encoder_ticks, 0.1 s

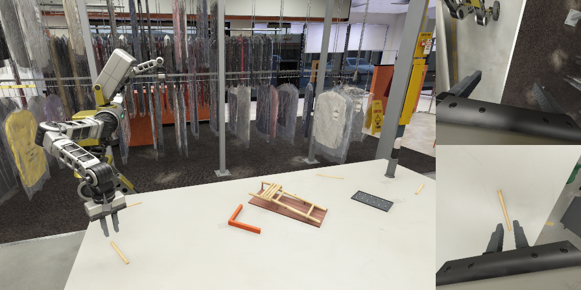R joints 67 118 -90 76 106 -73 17, 121 -701 99, 0 0 -100, -88 -48 0, 21. L joints -7 128 23 79 127 -108 6, 361 439 416, 0 0 -100, -1 100 0, 110. Torso joints 343. Base. Camera 313 -1429 630, 23 91 -34, 97 -25 -2
2811,3396,1022,2918,3251,1216,2241,21,1970,3508,2315,2952,3491,817,2121,110,343,0,0,2048

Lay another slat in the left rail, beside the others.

2820,3372,972,2907,3258,1259,2242,19,1970,3508,2315,2952,3491,817,2121,110,343,0,0,2048
